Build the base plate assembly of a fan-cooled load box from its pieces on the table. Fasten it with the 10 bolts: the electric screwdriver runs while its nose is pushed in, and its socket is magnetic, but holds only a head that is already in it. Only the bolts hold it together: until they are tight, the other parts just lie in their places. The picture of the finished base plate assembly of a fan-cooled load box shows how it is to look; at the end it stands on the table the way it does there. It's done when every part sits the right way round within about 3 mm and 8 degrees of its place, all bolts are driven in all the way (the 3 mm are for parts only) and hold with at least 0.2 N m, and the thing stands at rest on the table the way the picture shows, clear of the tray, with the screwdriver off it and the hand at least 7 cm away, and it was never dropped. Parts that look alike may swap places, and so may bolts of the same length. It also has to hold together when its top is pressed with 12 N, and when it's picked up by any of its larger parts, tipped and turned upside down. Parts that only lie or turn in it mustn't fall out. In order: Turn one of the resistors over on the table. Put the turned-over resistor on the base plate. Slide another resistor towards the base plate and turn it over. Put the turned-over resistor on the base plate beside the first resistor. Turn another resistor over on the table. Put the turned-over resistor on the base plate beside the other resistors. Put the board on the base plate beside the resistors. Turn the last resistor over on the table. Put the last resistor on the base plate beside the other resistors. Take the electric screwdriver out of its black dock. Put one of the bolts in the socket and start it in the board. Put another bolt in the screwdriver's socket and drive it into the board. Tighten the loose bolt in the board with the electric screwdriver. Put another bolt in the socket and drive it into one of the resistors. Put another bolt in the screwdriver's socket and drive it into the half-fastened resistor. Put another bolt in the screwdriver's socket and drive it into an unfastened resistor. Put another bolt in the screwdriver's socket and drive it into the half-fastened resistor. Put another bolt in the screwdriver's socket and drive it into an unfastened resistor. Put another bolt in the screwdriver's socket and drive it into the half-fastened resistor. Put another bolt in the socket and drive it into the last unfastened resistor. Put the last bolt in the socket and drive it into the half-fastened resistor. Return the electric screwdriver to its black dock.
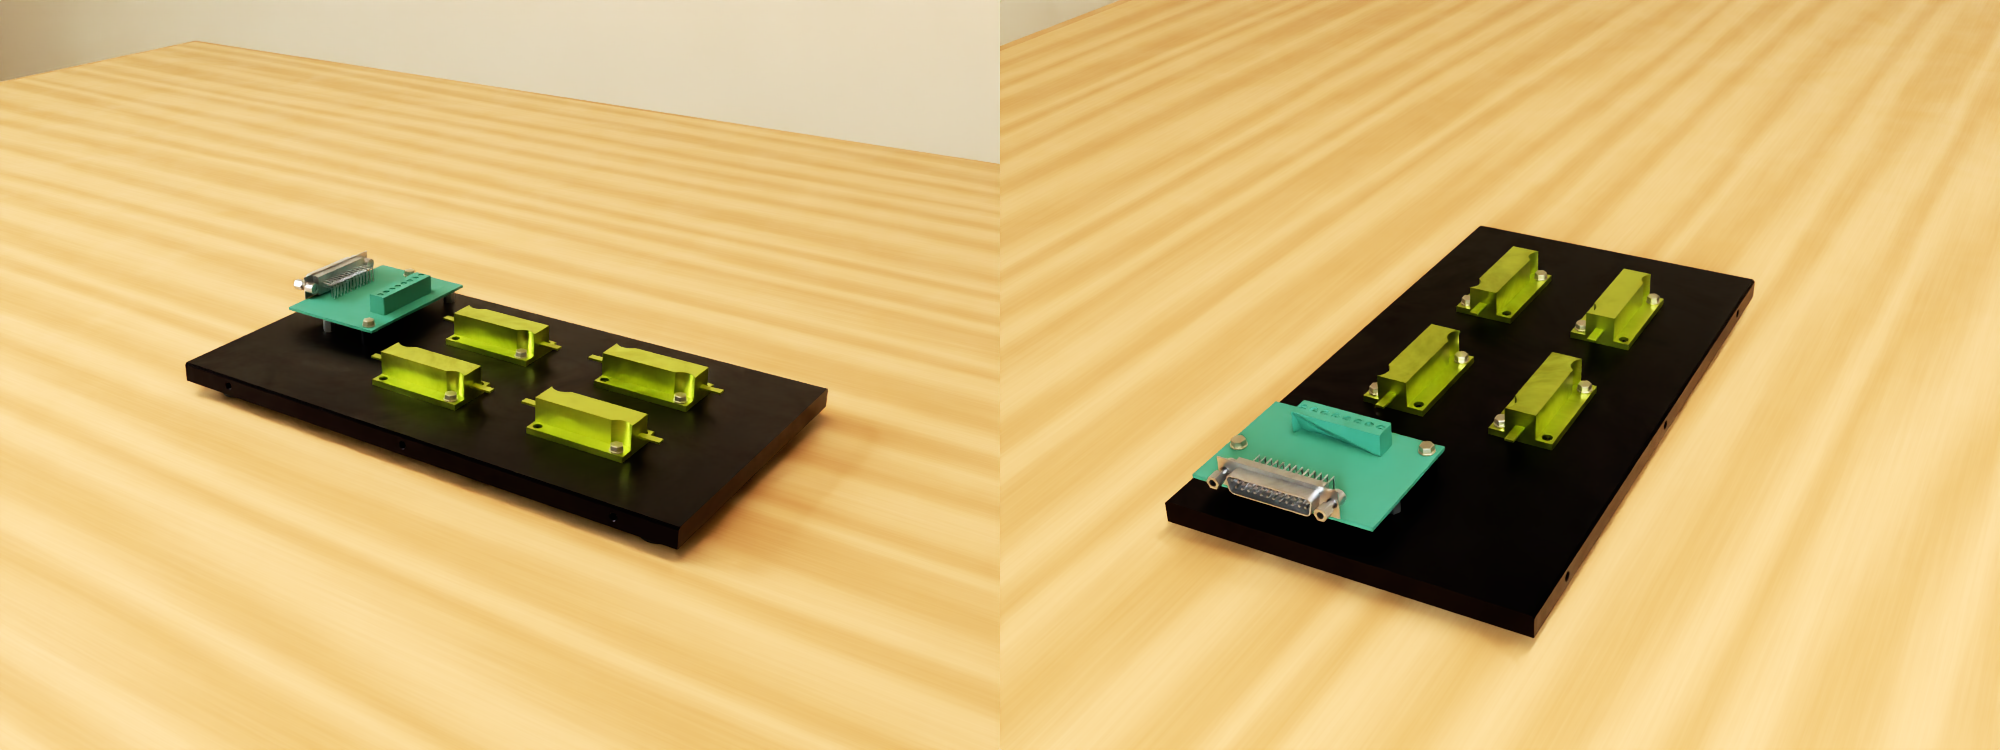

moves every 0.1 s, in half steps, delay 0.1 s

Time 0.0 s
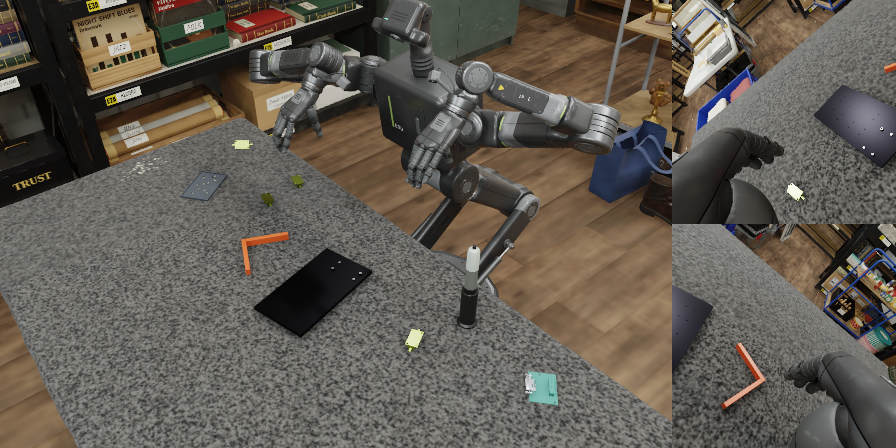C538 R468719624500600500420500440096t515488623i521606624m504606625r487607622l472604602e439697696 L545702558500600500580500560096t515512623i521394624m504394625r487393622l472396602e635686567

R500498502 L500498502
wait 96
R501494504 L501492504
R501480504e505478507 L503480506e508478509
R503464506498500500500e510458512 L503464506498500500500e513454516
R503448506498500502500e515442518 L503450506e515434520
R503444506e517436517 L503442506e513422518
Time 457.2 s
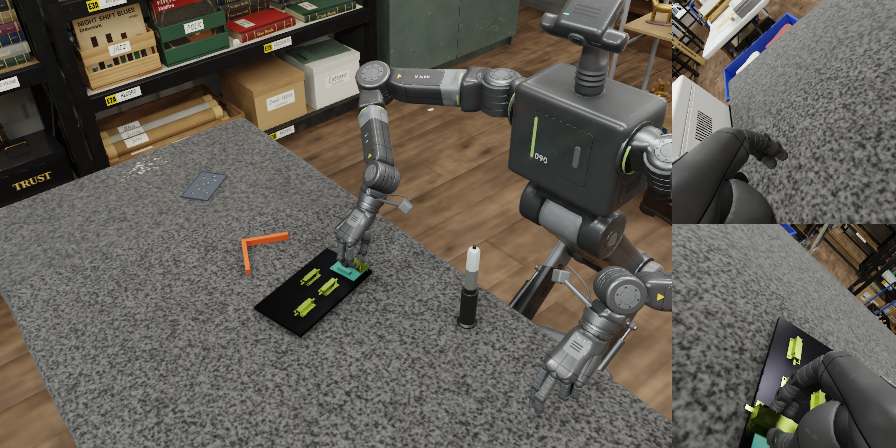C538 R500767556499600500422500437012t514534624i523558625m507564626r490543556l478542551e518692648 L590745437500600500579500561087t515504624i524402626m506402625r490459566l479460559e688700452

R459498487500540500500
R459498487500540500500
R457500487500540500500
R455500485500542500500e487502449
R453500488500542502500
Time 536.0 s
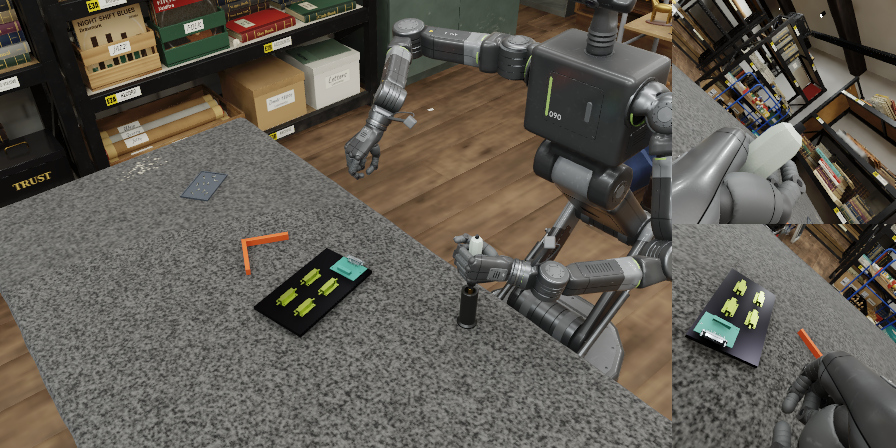C538 R509745616500600499420499439001t518535607i518559608m506544574r490540566l479539560e546687709 L558733534440489580578515561000t534437603i520462566m505463567r490466563l478467561e680752528

L507410495
L508418497m500491490l500491487
L504434497
L502454498
L502476498
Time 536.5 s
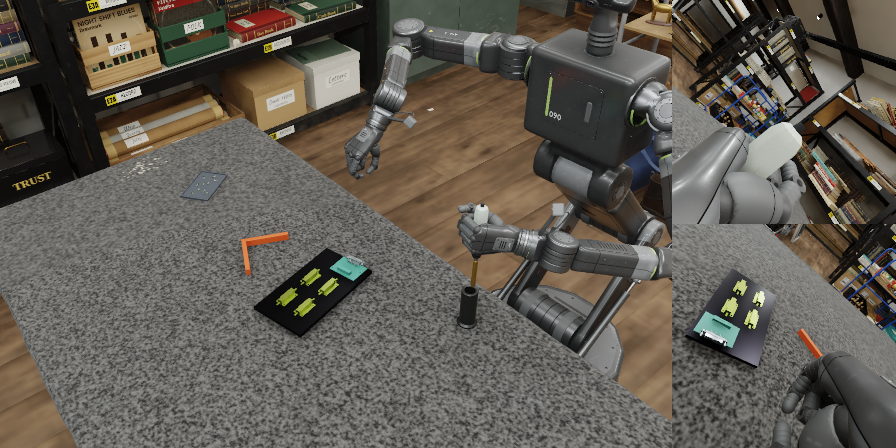C538 R509745616500600499420499439001t518535607i518559608m506544574r490540566l479539560e546687709 L559713533440489580578515561000t535437603i520462566m505463567r490466563l478467560e682739514

hold
Li500490493
Lm500491491l500491487
hold
Ll501491486
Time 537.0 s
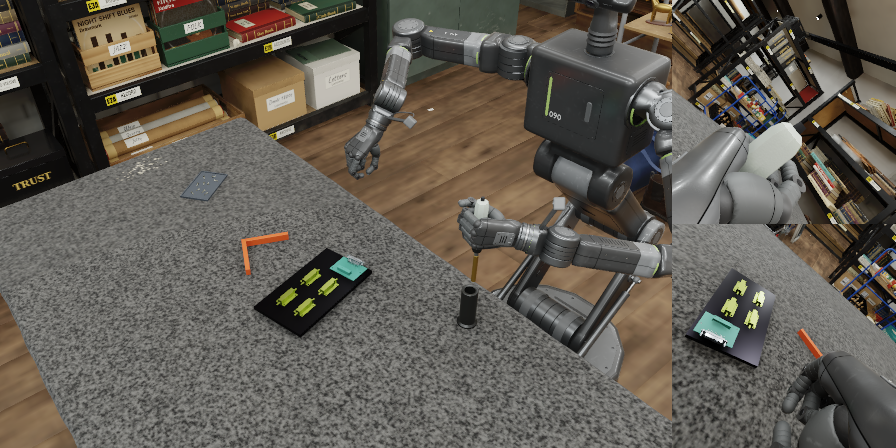C538 R509745616500600499420499439001t518535607i518559608m506544574r490540566l479539560e546687709 L558710533440489580578515561000t535436603i520462566m505463567r490466563l478467560e681737512

hold
hold
hold
B500499500
B502495500
B504488500
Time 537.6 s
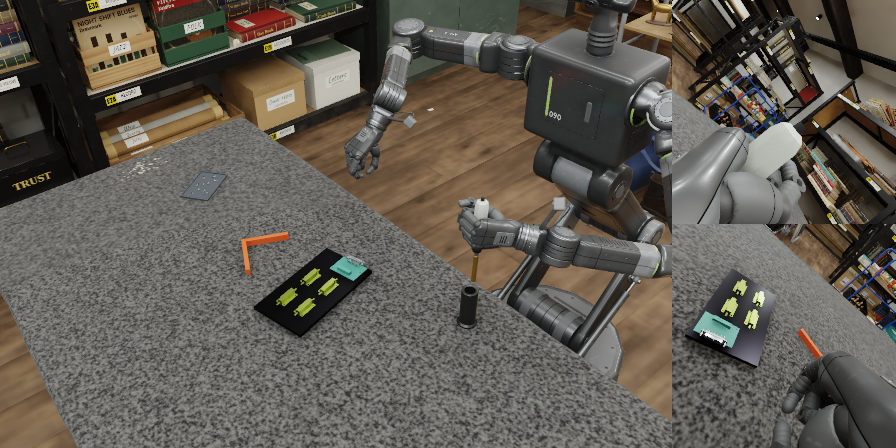C538 R508744617499600499420499439001t518535607i518559608m506544574r490540566l479539560e546687709 L558710533440489580578515561000t534436602i520462566m506462567r490466563l479467560e681737512

B507480500
B509472500
Li501491493 B512466500
B514460500
Ll500491487 B516454500
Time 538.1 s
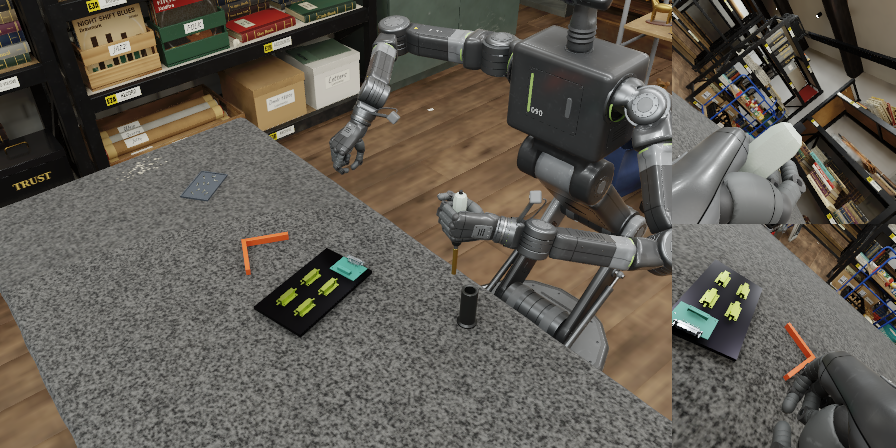C538 R496744624499600499420499439001t518535607i518559608m506544574r490540566l479539560e536687716 L546710541440489580578515561000t534436602i520462566m506462567r491466563l479467560e671737519

B517450500
B520444500
Lr500493490l499491487 B521440500
B522438500
B522436500
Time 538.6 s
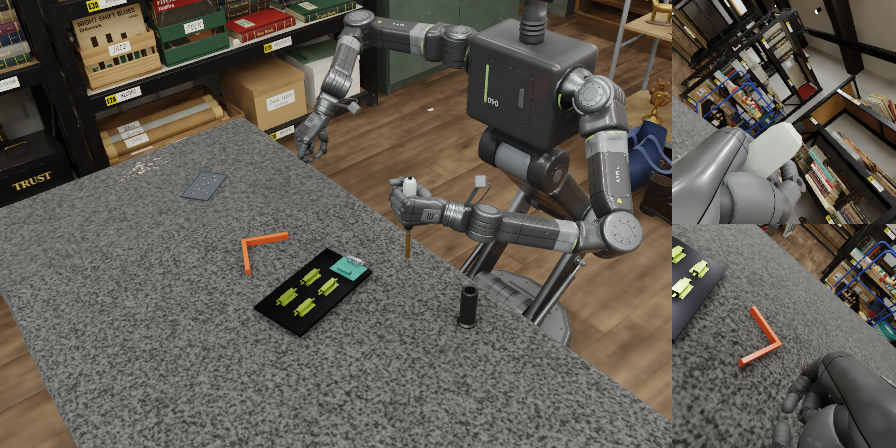C538 R470745641500600499420499439001t518535607i518559608m506544574r490540566l479539560e510687731 L520710557440489580578515561000t535436602i520462566m506463567r491466562l478468560e646737535

B523434500
B523434500
B523434500
Lr499493491l499491487 B522435500
B521438500
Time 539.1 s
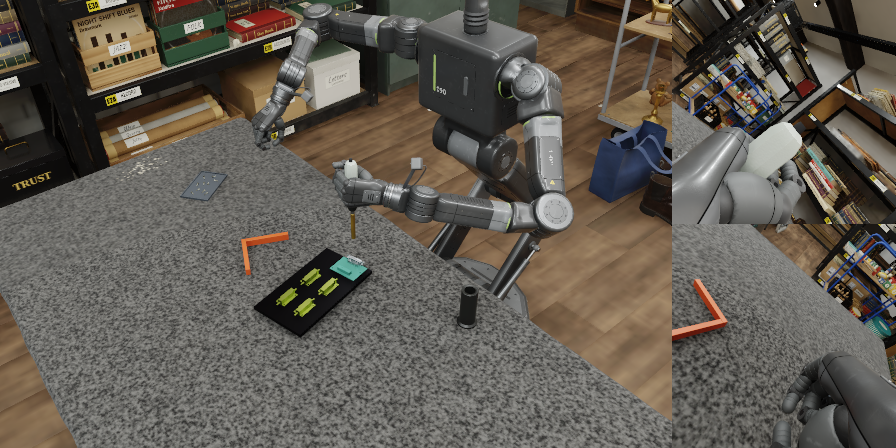C538 R438745661500600499420499439001t518535607i518559608m506544574r490540566l479539560e479687751 L488710577440489580578515561000t535436602i520462566m506463567r491466562l478468560e614737555

B521441500
B520444501
B518448501
Li501490493 B516453500
B514459499
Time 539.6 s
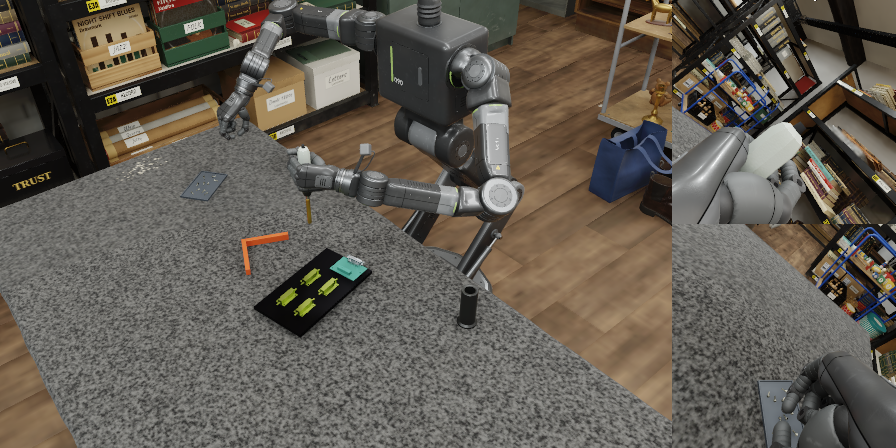C538 R411745678500600499421499439001t518535607i518559608m506544574r490540566l479539560e451687769 L461710594440489579578514561000t535436602i520462566m506463567r491466562l478468560e587737573

B512465500
Lm499491491 B510473500
B507479500
B505486500
hold
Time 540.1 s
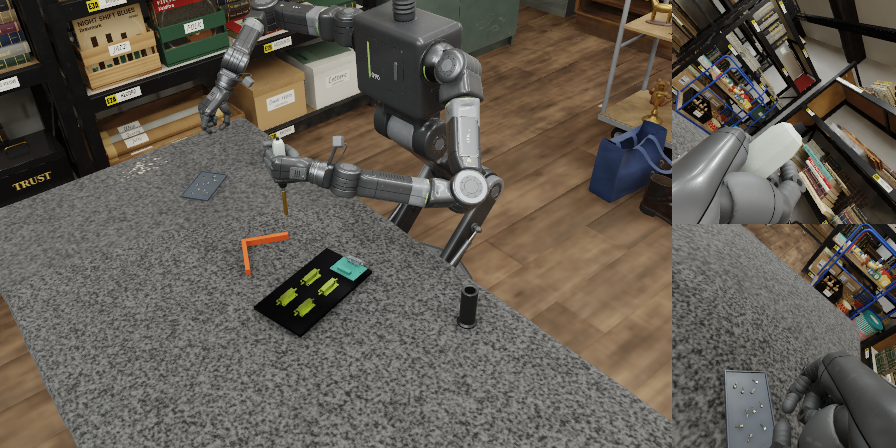C538 R397745687500600499421499439001t518535607i518559608m506544574r490540566l479539560e435687779 L447710604440489579578515561000t535436602i520462566m505463567r491466562l478468560e571737583

L504496499
hold
Lm500491491
hold
Lr500492492
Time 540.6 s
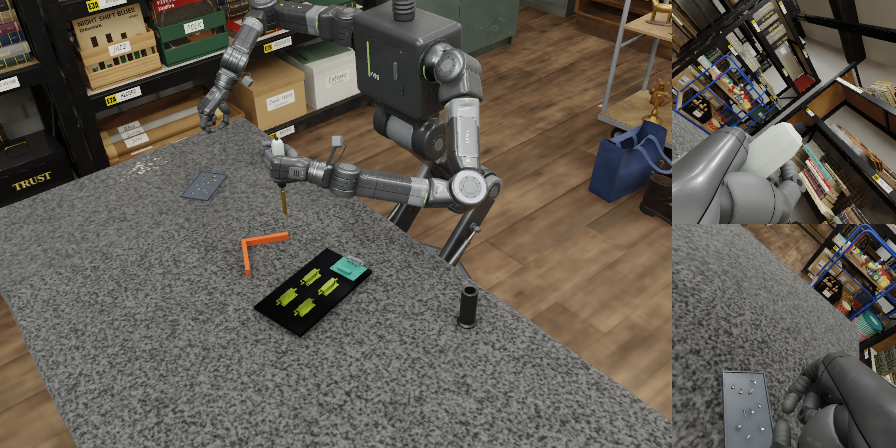C538 R397744687499600499421499439001t518535607i518559608m506544574r490540566l479539560e434687780 L447710603440489579578515561000t535436602i520462566m505463567r491466562l478468560e570737583

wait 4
Lr499493491
hold
hold
Lm500491490
hold
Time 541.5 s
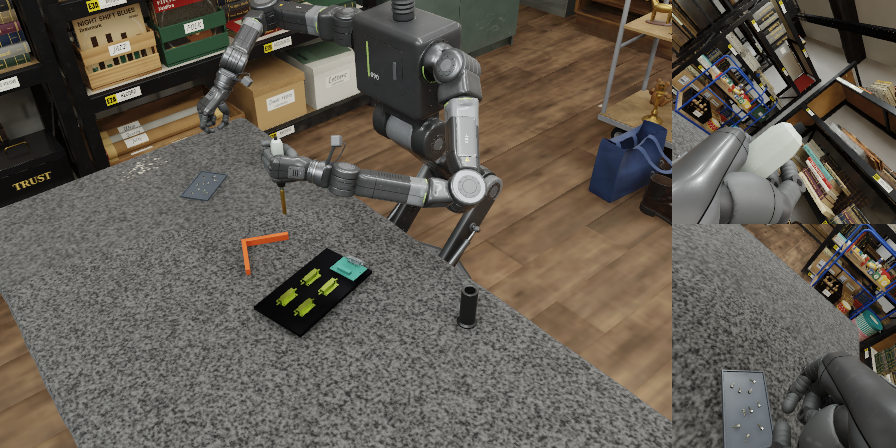C538 R397745687500600499421499439001t518535607i518559608m506544574r490540566l479539560e434687780 L447710604440489579578515561000t535436602i520462566m505462567r491466563l478468560e570737583

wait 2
Re502518502
Re502528502
Re502530502
Re502528502
Re504528501 Lr499493490
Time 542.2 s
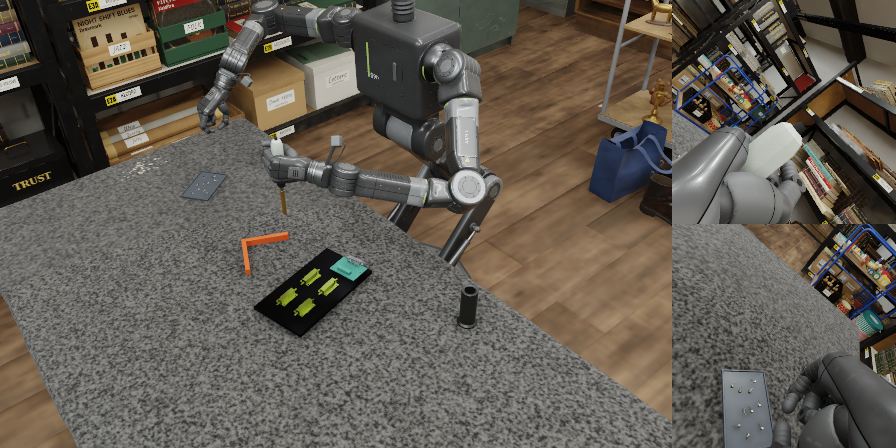C538 R397745688500600499421499439001t518535607i518559608m506544574r490540566l479539560e434691780 L447710604440489580578514561000t534436602i520462566m505462567r491466563l478468560e570737583

Re504528499 Li502490493
Re504528499
Re504532497
Re506534497 Lr500493491
Re505536495
